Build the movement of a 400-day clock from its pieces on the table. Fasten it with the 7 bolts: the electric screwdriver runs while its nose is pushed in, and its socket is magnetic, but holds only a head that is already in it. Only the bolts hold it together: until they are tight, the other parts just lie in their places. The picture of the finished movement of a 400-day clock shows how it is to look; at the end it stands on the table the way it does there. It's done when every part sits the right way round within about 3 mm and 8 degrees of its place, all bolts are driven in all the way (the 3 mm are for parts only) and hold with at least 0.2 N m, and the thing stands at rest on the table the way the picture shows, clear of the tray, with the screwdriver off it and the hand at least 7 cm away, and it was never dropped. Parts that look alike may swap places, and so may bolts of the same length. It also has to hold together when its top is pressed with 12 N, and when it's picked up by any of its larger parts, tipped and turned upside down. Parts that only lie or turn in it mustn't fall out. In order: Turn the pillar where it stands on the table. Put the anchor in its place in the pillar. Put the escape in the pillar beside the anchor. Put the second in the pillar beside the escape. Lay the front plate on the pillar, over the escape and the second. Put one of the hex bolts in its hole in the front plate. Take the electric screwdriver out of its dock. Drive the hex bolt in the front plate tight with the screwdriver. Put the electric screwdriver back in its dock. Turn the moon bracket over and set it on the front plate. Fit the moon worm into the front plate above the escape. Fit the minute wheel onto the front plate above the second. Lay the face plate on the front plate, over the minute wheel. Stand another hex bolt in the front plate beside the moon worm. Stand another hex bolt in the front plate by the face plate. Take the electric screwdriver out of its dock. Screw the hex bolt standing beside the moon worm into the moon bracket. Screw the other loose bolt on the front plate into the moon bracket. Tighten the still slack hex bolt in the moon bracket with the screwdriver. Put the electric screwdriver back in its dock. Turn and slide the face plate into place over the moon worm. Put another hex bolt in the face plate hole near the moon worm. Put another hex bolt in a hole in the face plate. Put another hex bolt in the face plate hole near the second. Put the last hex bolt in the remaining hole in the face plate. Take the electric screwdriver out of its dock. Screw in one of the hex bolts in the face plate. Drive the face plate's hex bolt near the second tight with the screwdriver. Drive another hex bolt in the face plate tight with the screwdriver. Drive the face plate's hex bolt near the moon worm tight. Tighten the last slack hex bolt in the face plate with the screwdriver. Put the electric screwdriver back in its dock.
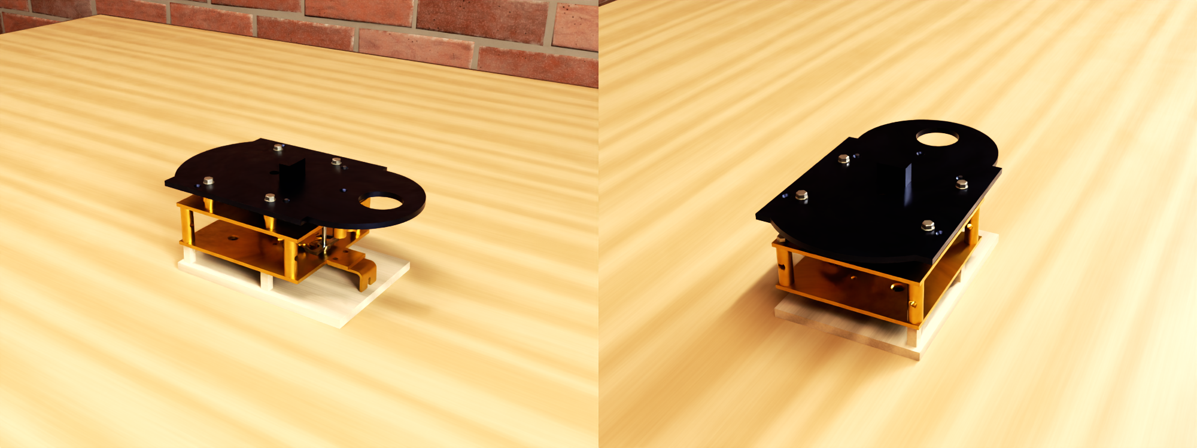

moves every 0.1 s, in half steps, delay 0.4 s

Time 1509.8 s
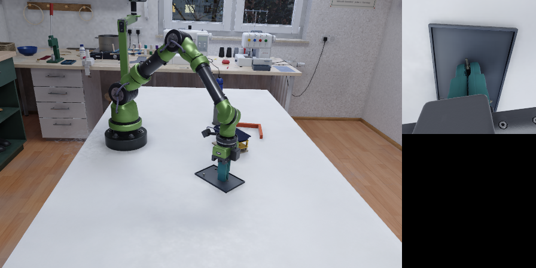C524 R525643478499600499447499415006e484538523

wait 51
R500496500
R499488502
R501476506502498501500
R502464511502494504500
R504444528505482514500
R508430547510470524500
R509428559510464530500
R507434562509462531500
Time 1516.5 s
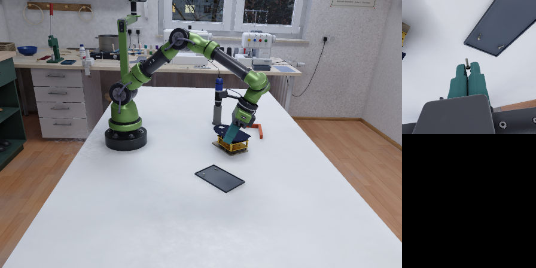C524 R529616504455589496502496400006e490541537

R518496567482450539500
R521496570479450536500
R522498568475450534500
R522498568474452533500
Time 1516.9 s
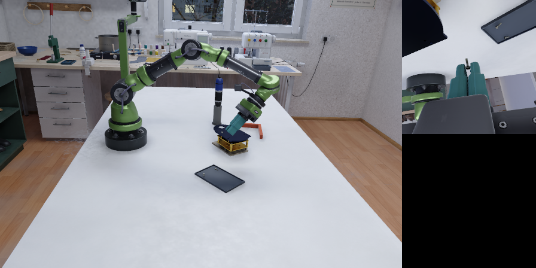C524 R532615519436571471538497407006e498552550

R523500564472454529500
R527504559472456524500
R523510546477466518500
R517518535483476513500
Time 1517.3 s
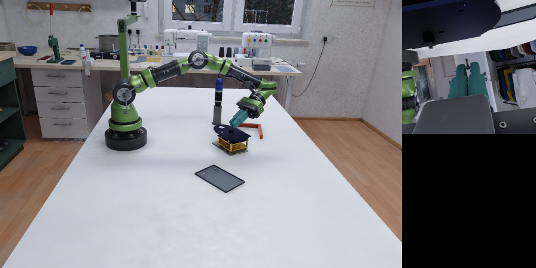C524 R537614534437545437570497429006e500566570

R509522519491486509500
R505522506
R502518501
R500512500
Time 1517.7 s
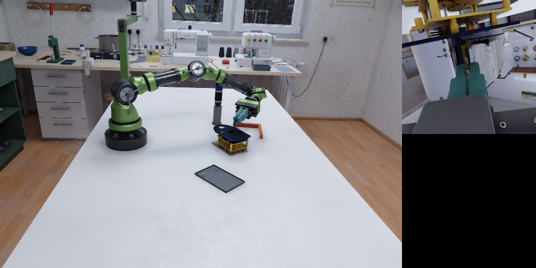C524 R542615546453522414588499452006e497579582

hold
hold
hold
hold
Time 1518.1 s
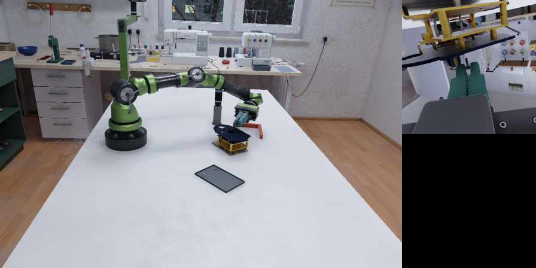C524 R543620548456519412590500455006e497582583

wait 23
R500502500
R499504502
R498504503
hold
hold
hold
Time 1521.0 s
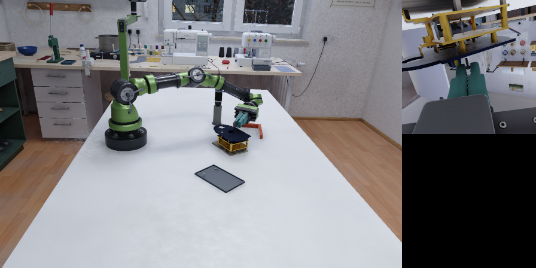C524 R543620548456519412590500455006e497583583

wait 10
R500502500
R500506500
R500510500
R500510500
hold
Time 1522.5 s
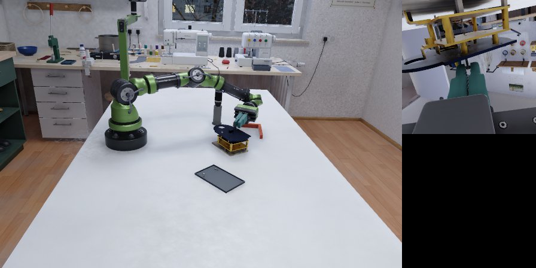C524 R543621548456519412590500455006e497583583

hold
hold
hold
hold
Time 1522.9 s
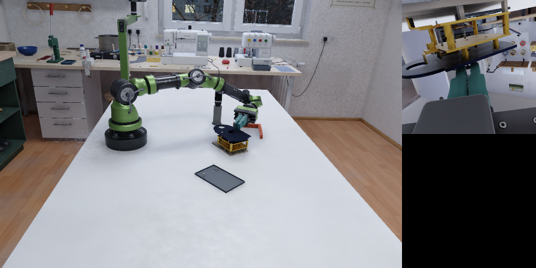C524 R543623548456519412590500455006e498584583

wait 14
R500500500500500500518
hold
hold
hold
hold
hold
hold
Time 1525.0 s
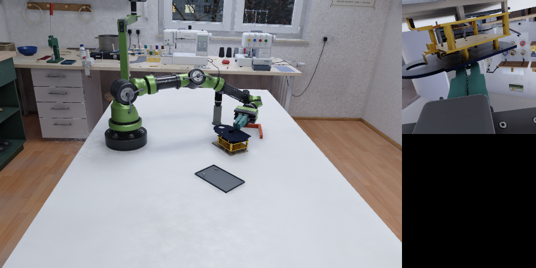C524 R543622548456519412590500455007e498584583

hold
hold
hold
hold
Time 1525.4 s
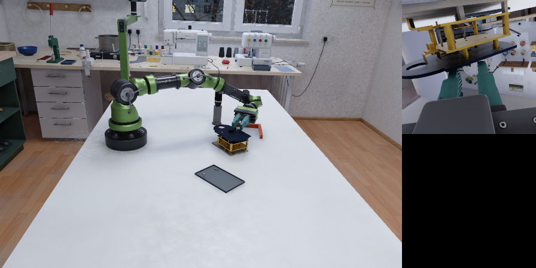C524 R543623548456519412590500455024e498584583

hold
hold
hold
hold
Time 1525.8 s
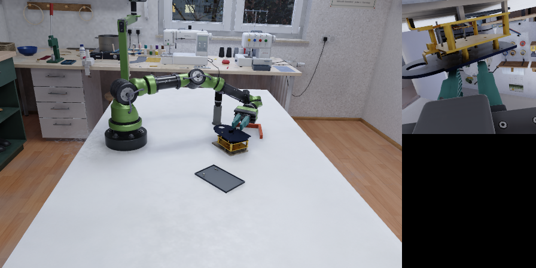C524 R543623548456519412590500455024e498584583

hold
hold
hold
hold
